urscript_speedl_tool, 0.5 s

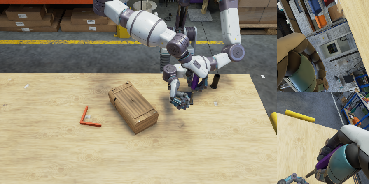R 290 902 889, -2 100 1, 89 3 -46, 19, tips 22 37 153, 33 77 155, 9 77 155. L 290 1064 886, 77 12 -63, 61 14 78, 0, tips 25 -49 133, 28 -65 136, 9 -54 86. Base. Camera 1260, 1 73 68, 100 -1 0

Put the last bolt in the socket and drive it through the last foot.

speedl(in_tool([0.000, 0.000, 0.004, 0.00, 0.00, 0.00]), a=5) # right
rq_move(245) # right
set_thumb([0.000, 0.000, 0.000]) # right
set_index([0.000, 0.000, 0.000]) # right
set_middle([0.000, 0.000, 0.000]) # right
speedl(in_tool([0.000, 0.000, 0.000, 0.00, 0.00, 0.00]), a=5) # left
rq_move(255) # left
set_thumb([0.000, 0.000, 0.000]) # left
set_index([-0.001, -0.002, 0.000]) # left
set_middle([0.000, 0.000, 0.000]) # left
set_base([0.000, 0.000, 0.000])
